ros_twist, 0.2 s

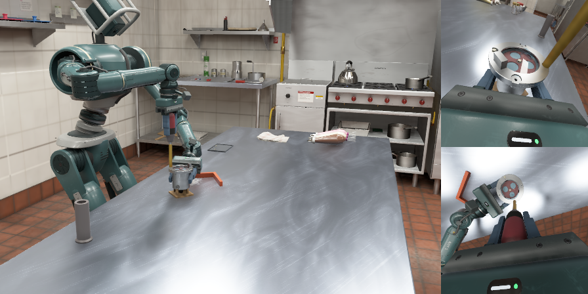R 433 -194 235, 2 -1 -100, -12 -99 1, 36. L 473 -197 60, 14 -94 -30, -99 -14 0, 63. Base. Camera 1095 -1598 553, -31 92 -24, 95 32 1

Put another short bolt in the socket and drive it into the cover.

right_twist: {linear: {x: 0.003, y: 0.002, z: -0.002}, angular: {x: 0.00, y: 0.00, z: 0.00}}
right_gripper: {position: 0.000}
left_twist: {linear: {x: 0.000, y: 0.000, z: 0.000}, angular: {x: 0.00, y: 0.00, z: 0.00}}
left_gripper: {position: 0.053}
cmd_vel: {linear: {x: 0.000, y: 0.000}, angular: {z: 0.00}}
